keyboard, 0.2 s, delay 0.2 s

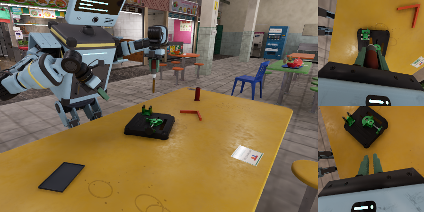R -238 278 850, 45 80 40, 66 0 -75, 14. L -24 207 1185, 0 100 0, 92 0 -39, 30. Base. Camera 529, 1 35 94, 100 -3 0

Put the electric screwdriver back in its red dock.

L> x29 B 0 30 0.0
